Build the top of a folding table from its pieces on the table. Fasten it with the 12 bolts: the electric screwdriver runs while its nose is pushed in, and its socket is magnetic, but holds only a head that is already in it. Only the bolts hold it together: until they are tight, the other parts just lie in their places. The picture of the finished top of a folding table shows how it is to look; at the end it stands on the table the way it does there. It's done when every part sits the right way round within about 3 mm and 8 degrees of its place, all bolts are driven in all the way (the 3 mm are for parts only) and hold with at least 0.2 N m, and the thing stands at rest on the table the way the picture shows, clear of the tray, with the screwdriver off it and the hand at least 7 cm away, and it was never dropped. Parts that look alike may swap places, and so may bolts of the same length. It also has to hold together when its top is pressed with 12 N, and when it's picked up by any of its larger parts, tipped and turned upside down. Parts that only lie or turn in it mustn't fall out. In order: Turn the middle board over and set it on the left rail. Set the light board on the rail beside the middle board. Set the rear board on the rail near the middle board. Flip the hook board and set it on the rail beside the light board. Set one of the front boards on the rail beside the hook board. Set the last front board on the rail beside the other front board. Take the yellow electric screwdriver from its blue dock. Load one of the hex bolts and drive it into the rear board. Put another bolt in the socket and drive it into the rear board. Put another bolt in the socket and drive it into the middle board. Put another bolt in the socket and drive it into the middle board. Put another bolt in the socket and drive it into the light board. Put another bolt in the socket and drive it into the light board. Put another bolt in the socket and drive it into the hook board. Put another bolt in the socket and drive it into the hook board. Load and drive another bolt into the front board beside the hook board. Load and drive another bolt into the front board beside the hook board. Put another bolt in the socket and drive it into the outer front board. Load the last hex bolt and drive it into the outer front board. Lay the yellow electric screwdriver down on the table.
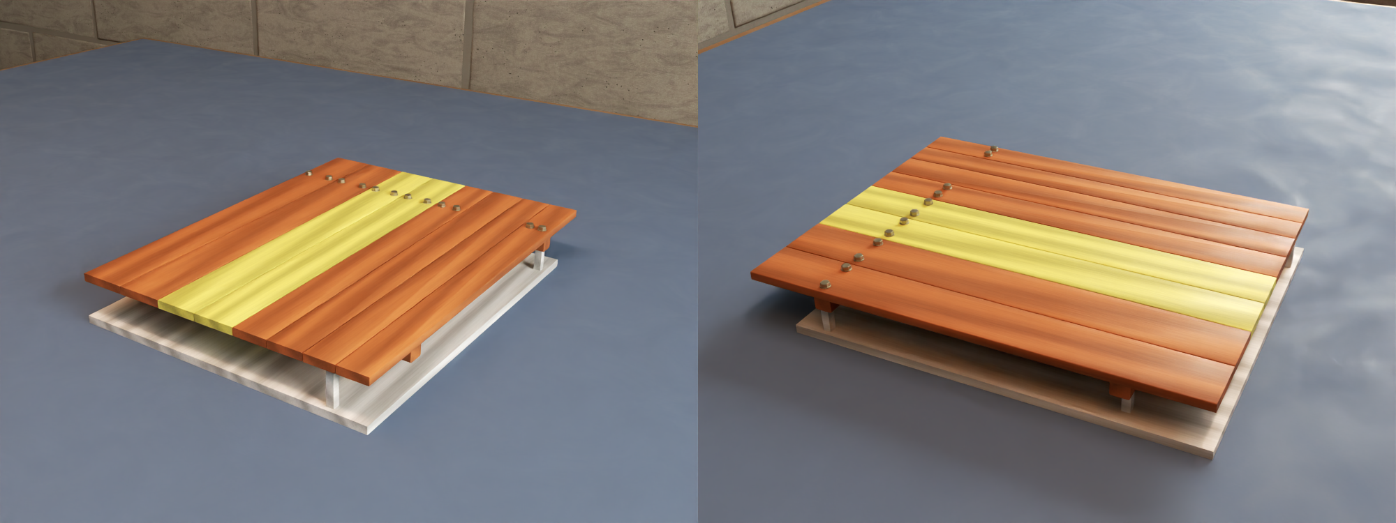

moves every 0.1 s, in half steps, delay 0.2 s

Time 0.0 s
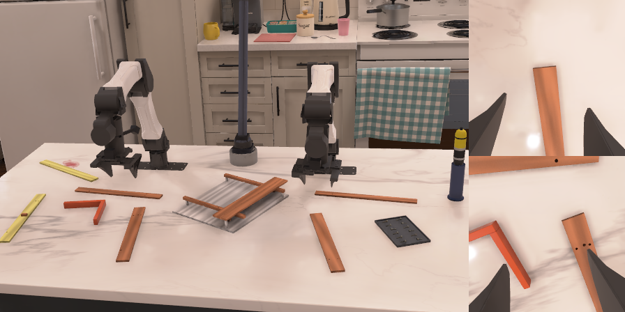C522 R405689689501600504598499480075 L550691659500600501598501480075

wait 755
R500500502500498500500
R501502504500494502500
R498508509502486502491
R499512513503474503500
R498516519503466505492
R499516523504464507500
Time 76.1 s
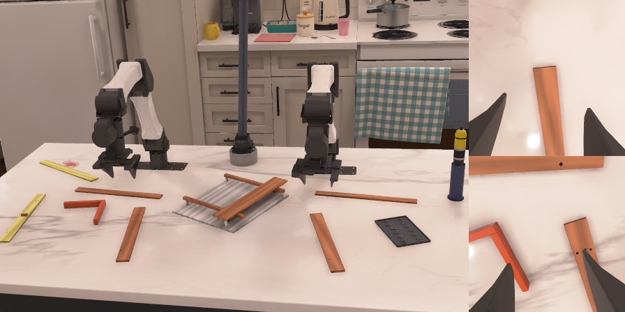C522 R405690690501600505599500484066 L550691659500600501598501481075

R497518523506464507493
R497518523505462505500
R497518523505462505496
R497518523505462505500
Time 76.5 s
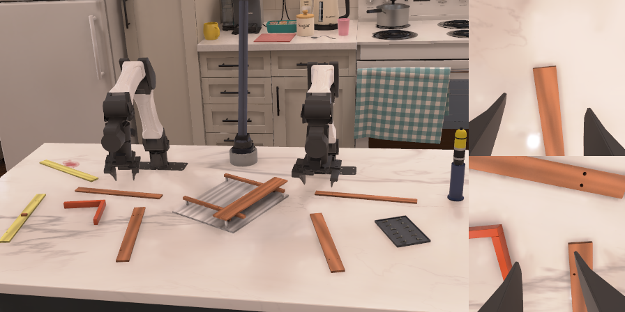C522 R404694694495600508599504511051 L550691659500600501598501481075

R496518521505464505500
R496518521507464505500
R496516521508462507500
R498518521507462505500
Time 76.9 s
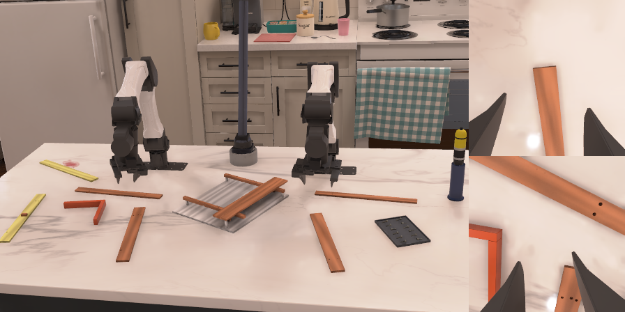C522 R404699699490599511593505536047 L550691659500600501598501480075

R496518521507464505500
R494518520507464505500
R494518520507462505500
R496516519509462504500
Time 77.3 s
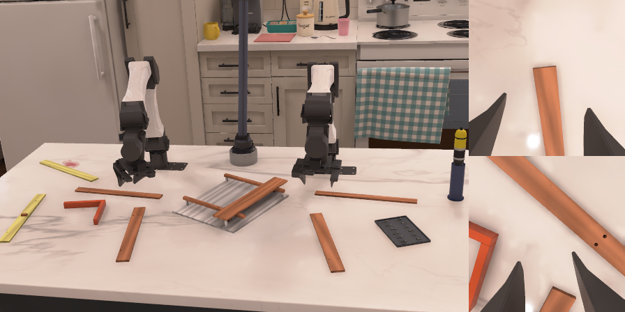C522 R403702703484598513581505558047 L550691659500600501598501481075

R496516519509462504500
R496518519509464504500
R494518522509464504500
R494518522509464504500
